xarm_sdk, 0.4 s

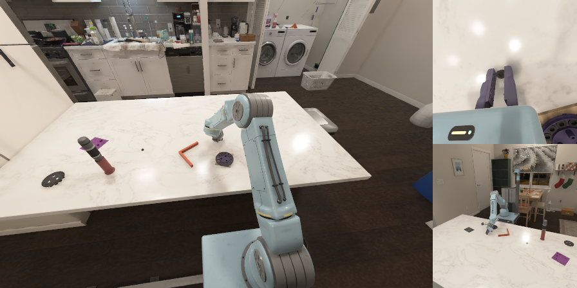R 691 68 778, 43 -30 -85, -57 -82 0, 16. Base. Camera 21 175 1397, 71 -8 -70, -12 -99 0
arm.set_servo_cartesian([691.3, 67.5, 777.7, 179.8, -31.8, -34.3])
arm.set_gripper_position(183)
base.move(0.0, 0.0, 0.0)

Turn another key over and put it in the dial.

arm.set_servo_cartesian([689.3, 67.8, 796.7, 179.8, -31.8, -34.3])
arm.set_gripper_position(106)
